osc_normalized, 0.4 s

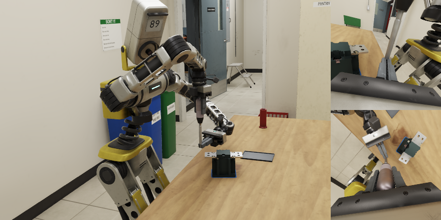R 265 127 262, 0 0 -100, 87 -49 0, 35. L 267 133 95, -33 -93 -15, -94 33 0, 2. Base. Camera 789 -1313 667, -42 87 -25, 90 42 -6

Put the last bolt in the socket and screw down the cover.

[0.001, 0.000, 0.017, 0.000, 0.000, 0.000, 0.61, 0.006, 0.014, 0.001, 0.000, 0.000, 0.000, 0.75, 0.000, 0.000, 0.000]
